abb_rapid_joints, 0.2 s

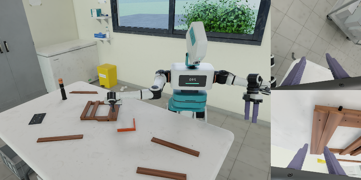R joints 90 3 90 78 44 89 -85, 248 -604 84, -70 -14 -70, 12 -99 7, 52. L joints 73 66 -45 117 82 -106 -36, 457 329 144, 34 -1 -94, 93 17 33, 66. Torso joints 202. Base. Camera 1559 -218 875, -89 -14 -44, -14 99 -4
T_ROB_R: MoveAbsJ [90.3,2.9,90.5,77.6,44.5,88.8,-84.8], vmax, fine, tool0;
T_ROB_R: g_MoveTo 51.9;
T_ROB_L: MoveAbsJ [73.0,65.7,-45.0,117.1,81.8,-105.5,-35.6], vmax, fine, tool0;
T_ROB_L: g_MoveTo 65.6;
Set_torso [201.6];
Set_base [0.0,0.0,0.0];

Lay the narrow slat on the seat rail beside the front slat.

T_ROB_R: MoveAbsJ [93.1,6.2,89.9,70.1,42.0,95.4,-85.6], vmax, fine, tool0;
T_ROB_R: g_MoveTo 64.7;
